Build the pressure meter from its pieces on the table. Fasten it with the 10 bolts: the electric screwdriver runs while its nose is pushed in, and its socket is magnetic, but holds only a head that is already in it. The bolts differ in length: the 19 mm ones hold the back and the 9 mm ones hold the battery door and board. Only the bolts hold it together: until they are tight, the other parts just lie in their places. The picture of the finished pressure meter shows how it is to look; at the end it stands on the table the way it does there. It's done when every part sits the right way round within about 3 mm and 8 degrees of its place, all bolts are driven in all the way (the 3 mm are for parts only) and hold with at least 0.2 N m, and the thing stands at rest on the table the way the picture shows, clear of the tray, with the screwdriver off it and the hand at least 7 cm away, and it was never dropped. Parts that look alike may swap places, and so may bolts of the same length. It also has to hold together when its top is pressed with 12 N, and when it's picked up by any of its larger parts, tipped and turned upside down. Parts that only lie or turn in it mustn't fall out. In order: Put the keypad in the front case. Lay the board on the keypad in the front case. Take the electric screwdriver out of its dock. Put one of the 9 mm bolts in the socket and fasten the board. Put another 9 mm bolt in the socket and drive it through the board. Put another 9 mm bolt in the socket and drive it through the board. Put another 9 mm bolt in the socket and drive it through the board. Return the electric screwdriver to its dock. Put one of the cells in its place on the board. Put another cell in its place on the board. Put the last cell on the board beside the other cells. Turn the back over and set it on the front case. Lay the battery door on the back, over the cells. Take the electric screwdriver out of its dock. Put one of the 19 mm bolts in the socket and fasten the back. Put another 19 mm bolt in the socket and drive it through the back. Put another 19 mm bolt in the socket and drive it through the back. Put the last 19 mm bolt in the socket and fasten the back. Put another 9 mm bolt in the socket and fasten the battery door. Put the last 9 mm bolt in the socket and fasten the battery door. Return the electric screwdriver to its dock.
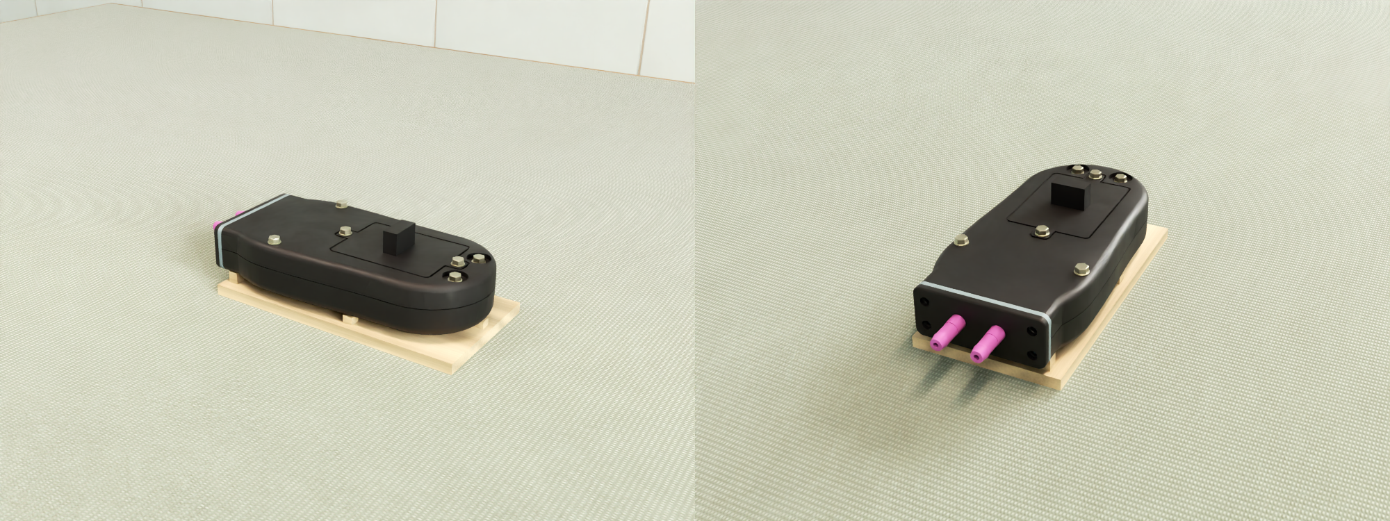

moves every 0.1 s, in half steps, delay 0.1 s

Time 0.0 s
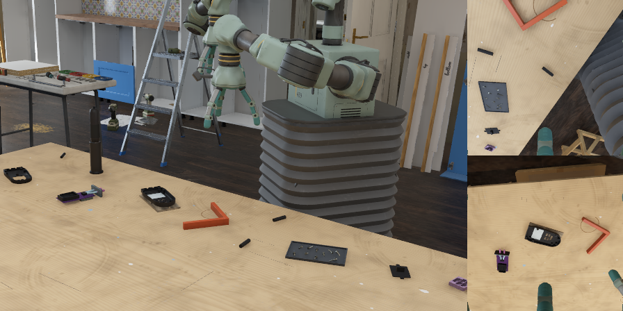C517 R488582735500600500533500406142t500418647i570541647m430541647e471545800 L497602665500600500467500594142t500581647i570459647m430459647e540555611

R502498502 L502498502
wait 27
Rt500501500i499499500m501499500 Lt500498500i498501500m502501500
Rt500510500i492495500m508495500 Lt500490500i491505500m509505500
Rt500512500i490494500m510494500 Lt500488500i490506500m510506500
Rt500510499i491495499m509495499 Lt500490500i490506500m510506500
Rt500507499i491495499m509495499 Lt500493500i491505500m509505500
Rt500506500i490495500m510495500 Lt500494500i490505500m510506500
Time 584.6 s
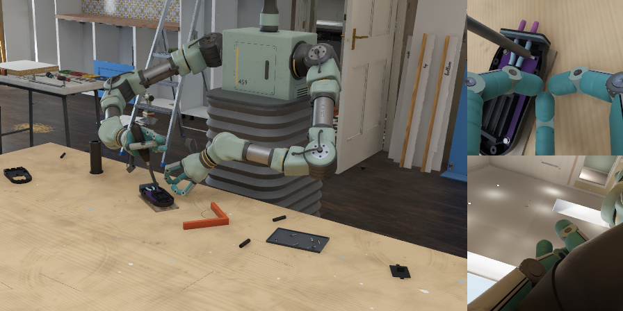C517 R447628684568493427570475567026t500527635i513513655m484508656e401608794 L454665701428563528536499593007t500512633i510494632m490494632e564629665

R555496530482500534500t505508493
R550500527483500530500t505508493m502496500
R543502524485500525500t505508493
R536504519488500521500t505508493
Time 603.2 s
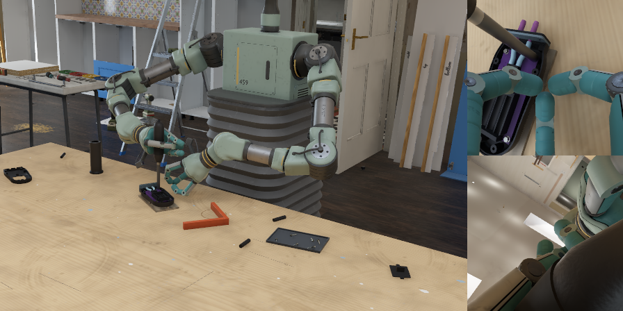C517 R459632690569504428572502569024t500525637i513512655m486509656e400608797 L455665701428563528536499593007t500512633i510494632m490494632e564629665

Rt505510491m500495499
Rt505510491m503494498
Rt505509492m499497499
Rt505509492i500496500m498497500
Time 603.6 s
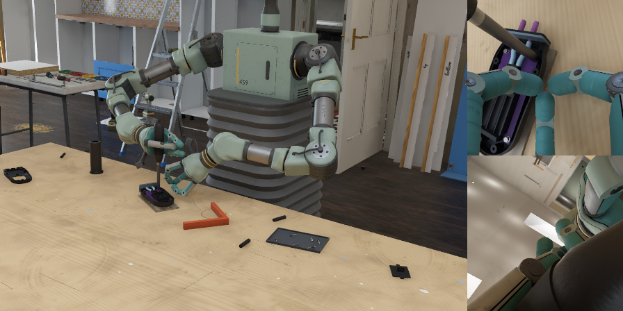C517 R459632690569504428572501569023t500526635i514513656m488507655e401608797 L455665701428563528536499593007t500512633i510494632m490494632e564629665

Rt505509492i499495499m497498500
Rt505509492
Rt505508493m498498500
Rt506508493m499497500
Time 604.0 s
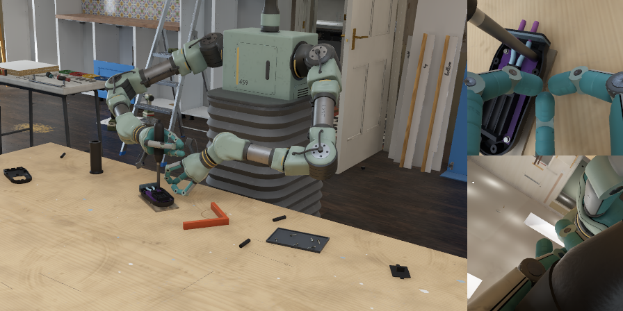C517 R459632690569504428572501569025t500527634i512512655m485508655e401608797 L455665701428563528536499593007t500512633i510494632m490494632e564629665

Rt505508493
Rt505508493i501496500
Rt506508493m499497500
Rt506508493
Rt505508493i501496500
R497518505496500489500t506508493
R488508502497500484500t506508493m501497499
R478500500499500476500t505508493
R465498497502502467500t506508493
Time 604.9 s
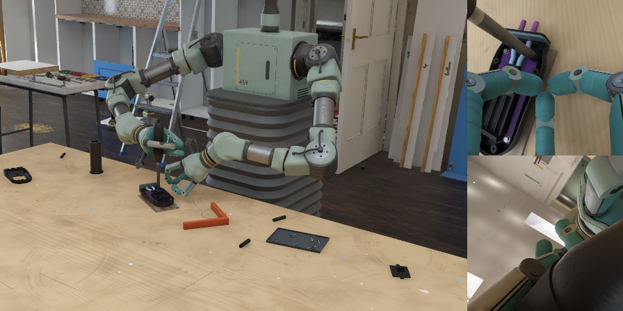C517 R457631690569501428572497569025t500527634i513513656m485507655e401608797 L455665701428563528536499593007t500512633i510494632m490494632e564629665

R454498495502502461500t506508493i500495499m501497500
R449498492504502458500t506508493
R449500492506502456500t506508493m500498500
R447502490508502458500t506508493
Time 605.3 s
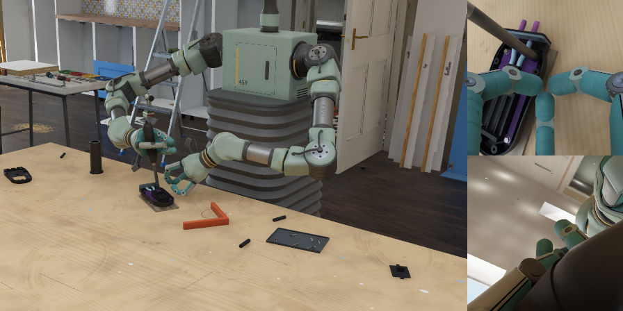C517 R450630689568492427571483569025t500527634i512512655m485508656e402611797 L454665701428563528536499593007t500512633i510494632m490494632e564629665

R445504488508502458500t506508493i500496499
R445506488508500458500t506508493i499496499m499497500
R449506490506500460500t506508493i500497500
R460504494506500468500t506508493i501497501
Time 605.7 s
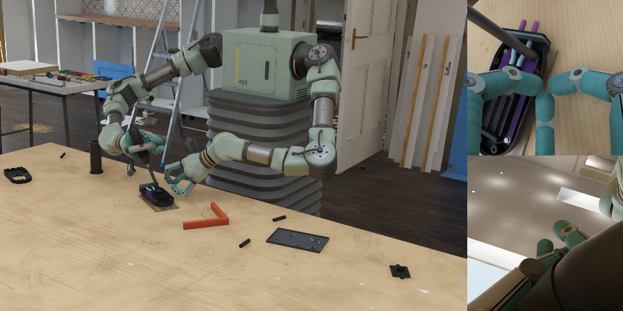C517 R442630687565481427565465567025t500527634i512511654m485509656e403613795 L454665701428563528536499593007t500512633i510494632m490494632e564629665

R475500495504502477500t506508493m500496499
R485494497t506508493m499496499
R493488497t506508493m499496499
R496478499t506508493i499496499
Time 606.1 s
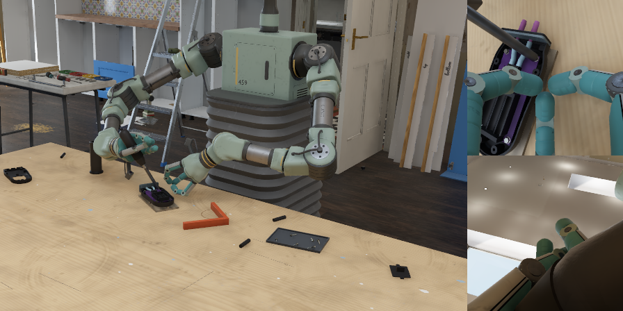C517 R438630686563476426562458566026t500527634i514513656m486508655e404615794 L454665701428563528536499593007t500512633i510494632m490494632e564629665

R494470499t506508493m500496500e493482493
R491464498t506508493i499496499
R491464498t506508493i499496499
Rt506508493m499497500
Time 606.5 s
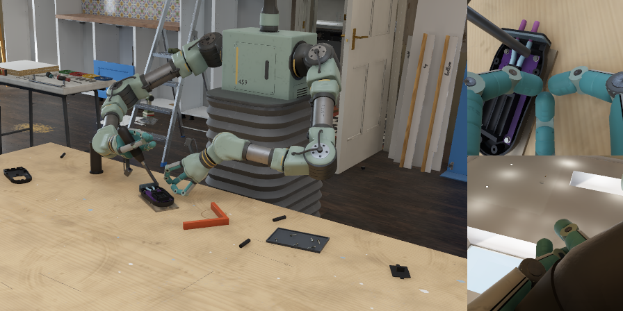C517 R436625685563475426562458566024t500527634i512512655m486508655e403612794 L454665701428563528536499593007t500512633i510494632m490494632e564629665

Rt506508493i499496500m498497500
Rt506508493i500497500
Rt506508493i499497500
Rt506508493
Rt506508493
Rt506508493
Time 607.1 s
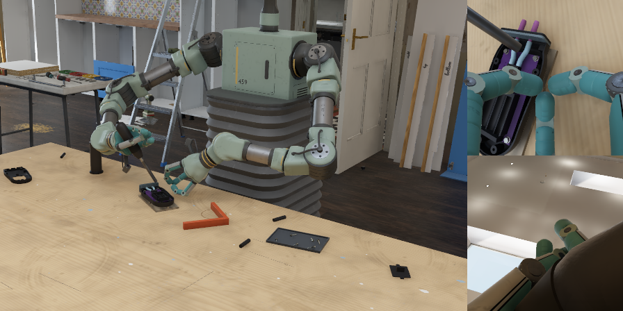C517 R436624685562475426562458566024t500527634i512512655m486508655e402611794 L454665701428563528536499593007t500512633i510494632m490494632e564629665

Rt506508493
Rt506508493m500496499
Rt506508493
Rt506508493i499496499
Rt506508493
Rt506508493m500496500
Rt506508493
Rt506508493m499496500
Rt506508493
Rt506508493
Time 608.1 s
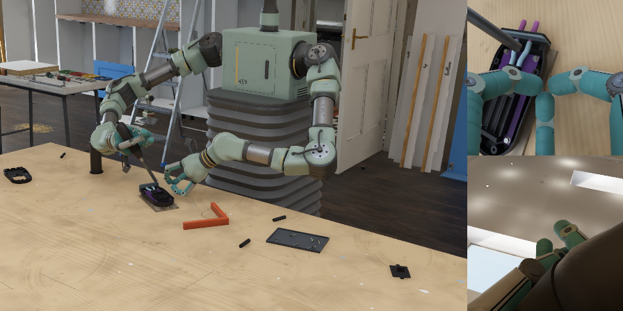C517 R436624685562475426562458566027t500527634i513512655m483509656e402611794 L454665701428563528536499593007t500512633i510494632m490494632e564629665

Rt506508493m499497500
Rt506508493
Rt506508493i500497500
Rt506508493m499497500
Rt506508493m500496499
Rt506508493
Rt506508493
Rt506508493
Rt506508493
Rt506508493
Rt506508493
Rt506508493
Rt506508493
Rt506508493
Rt506508493
Rt506508493
Rt506508493
Rt506508493
Rt506508493
Rt506508493
Rt506508493
Rt506508493m499497500
Rt506508493
Rt506508493
Rt506508493
Rt506508493
Rt506508493
Rt506508493
Rt506508493
Rt506508493
Rt506508493
Rt506508493
Rt506508493
Rt506508493
Rt506508493m500497500
Rt506508493
Rt506508493
Rt506508493m500496500
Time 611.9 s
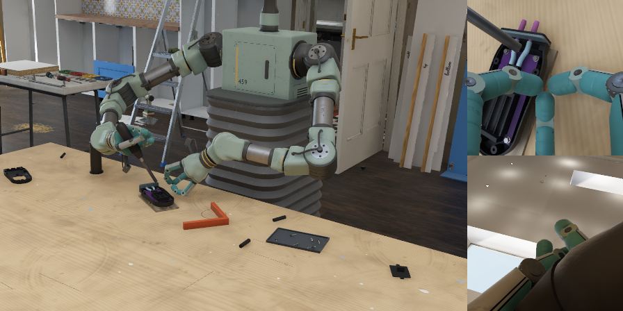C517 R436624685562475426562458566026t500527634i513512655m484509656e402611794 L454665701428563528536499593007t500512633i510494632m490494632e564629665

Rt506508493m501496499
Rt506508493m502495499
Rt506508493m506492497
Rt506508493m506492497
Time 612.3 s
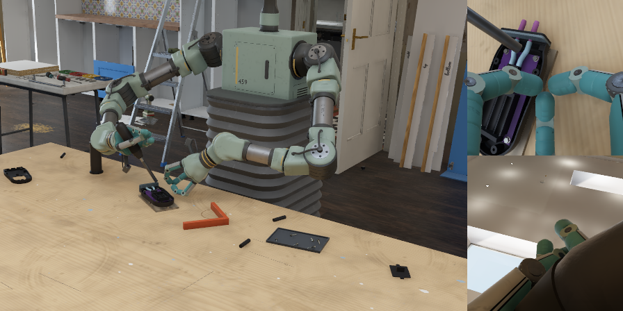C517 R436624685562475426562458566025t500527634i513512655m485508656e402611794 L454665701428563528536499593007t500512633i510494632m490494632e564629665

Rt506509493m500496499
Rt506509493m497497499
Rt506509492
Rt506510490m496497499
Rt506510491i499496500m496497499
Rt506510491m496497498
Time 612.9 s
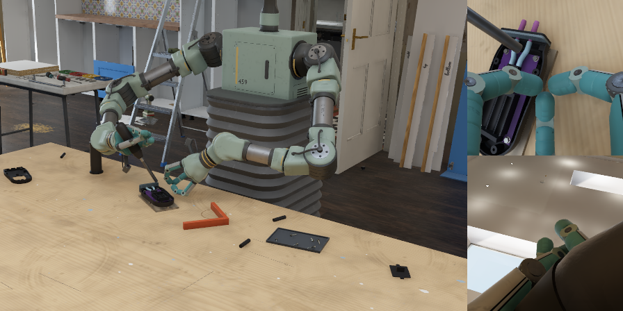C517 R436624685562475426562458566024t500527634i513513655m486508656e402611794 L454665701428563528536499593007t500512633i510494632m490494632e564629665

Rt506509493
Rt506509493i496495499m500495497
Rt506509493i494494498m498496498
Rt506510491i494493498m496498499
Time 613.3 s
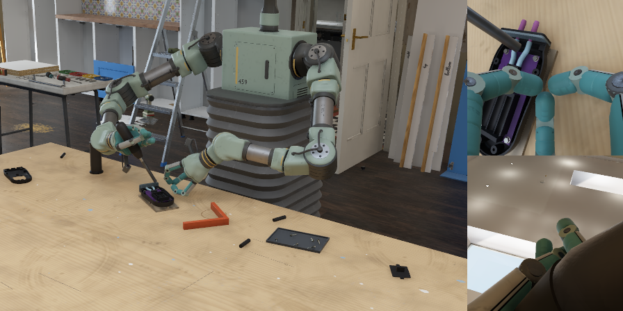C517 R436624685562475426562458566023t500524637i513513656m487506653e402611794 L454665701428563528536499593007t500512633i510494632m490494632e564629665

Rt506510491m497498500
Rt506510491i498495499m495500501
Rt506509492
Rt506509492i499495499m499499501
Rt506509492i501496499
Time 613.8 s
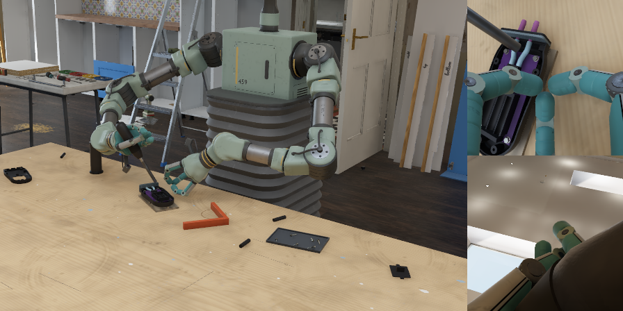C517 R436624685562475426562458566025t500527634i510511655m483508654e402611794 L454665701428563528536499593007t500512633i510494632m490494632e564629665

Rt506508493
Rt506508493i502497500
Rt506508493i501497500m501498501
Rt506508493i502498500
Rt506508493i500497500
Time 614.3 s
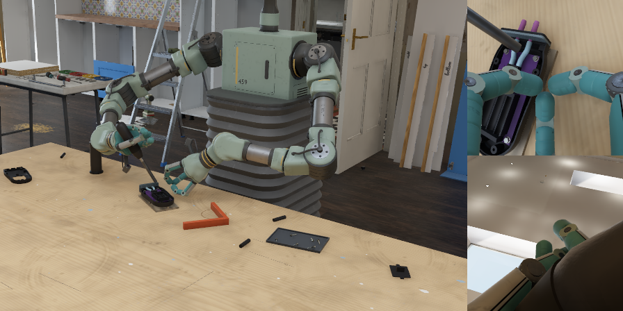C517 R436624685562475426562458566026t500527634i512511655m483509655e402611794 L454665701428563528536499593007t500512633i510494632m490494632e564629665

Rt506508493
Rt506508493
Rt506508493i500498500
Rt506508493m502496500
Rt506508493
Rt506508493m503495499
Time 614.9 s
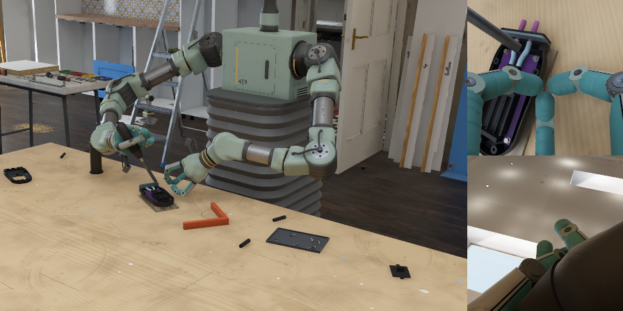C517 R436624685562475426562458566028t500527634i513512655m482510657e402611794 L454665701428563528536499593007t500512633i510494632m490494632e564629665

Rt506508493m501496499
Rt506508493
Rt506508493m502495499
Rt506508493m504494499
Rt506508493
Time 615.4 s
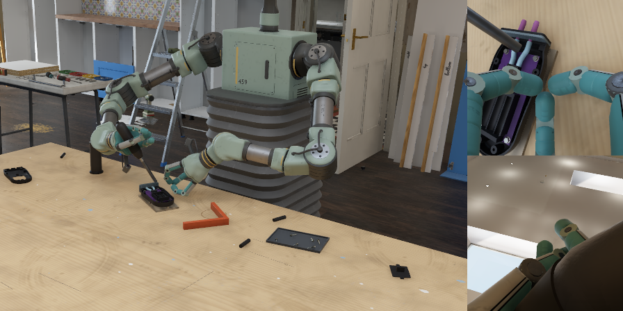C517 R436624685562475426562458566027t500527634i513512655m483509656e402611794 L454665701428563528536499593007t500512633i510494632m490494632e564629665

Rt506508493m503495499
Rt506508493
Rt506508493m503494498
Rt506508493m502495499
Rt506508493m502495499
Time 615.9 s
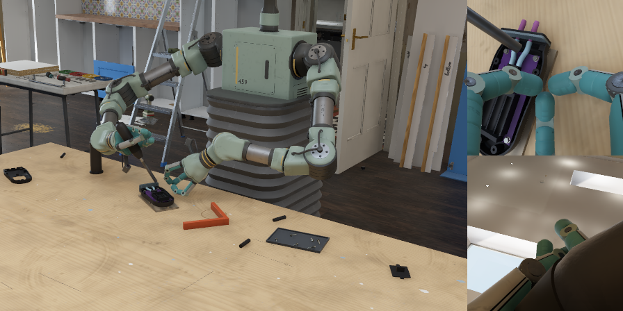C517 R436624685562475426562458566025t500527635i513512655m485508656e402611794 L454665701428563528536499593007t500512633i510494632m490494632e564629665

Rt506508493m503495498
Rt506508493i499497500m502495498
Rt506508493m502495498
Rt506508493m502495499
Rt506508493i500498500m500496500
Rt506508493
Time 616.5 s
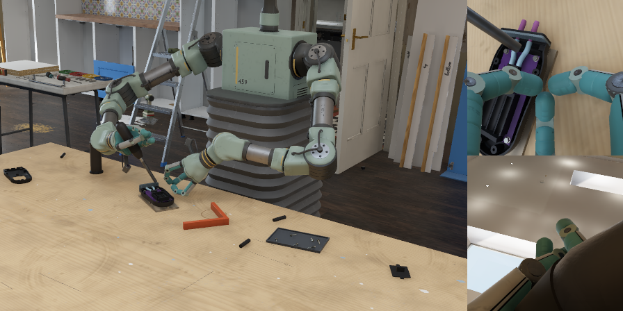C517 R436624685562475426562458566026t500527635i515514656m486507655e402611794 L454665701428563528536499593007t500512633i510494632m490494632e564629665

Rt506508493
Rt506508493i498496499
Rt506508493m500496500
Rt506508493
Rt506508493i498495498
Rt506508493i497495498
Rt506508493i498495498
Rt506508493
Rt506508493i501497500
Rt506508493i502498501m502495498
Rt506508493
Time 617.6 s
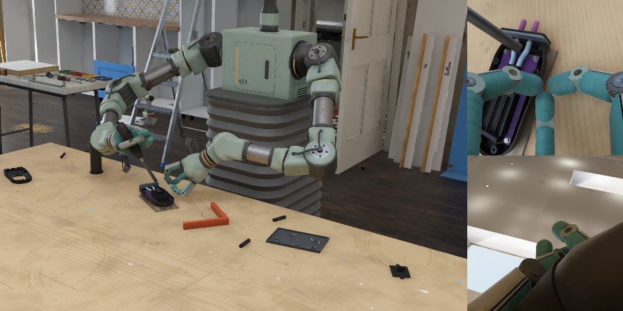C517 R436624685562475426562458566024t500527635i512512654m485508655e402611794 L454665701428563528536499593007t500512633i510494632m490494632e564629665

Rt506508493m500496499
Rt506508493i499497500m500496499
R502490502t506508493m499497500
R502474500t506508493i498496499
R502450500t506508493i499497500
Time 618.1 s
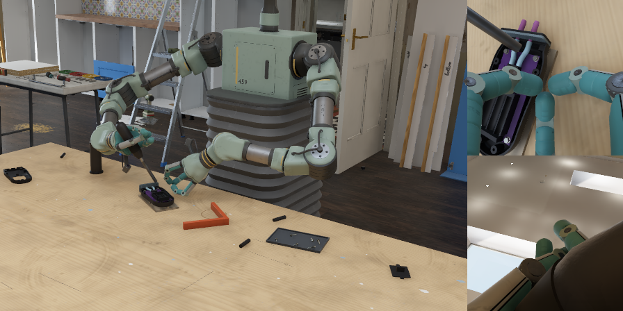C517 R436623685562475426562458566024t500527635i511512655m485508655e402611794 L454665701428563528536499593007t500512633i510494632m490494632e564629665

R500418500t506508493i500497500m501496499
R498394502t506508493
R492378512501500504500t506508493
R483382530500500508500t506508493i500497500m502496499
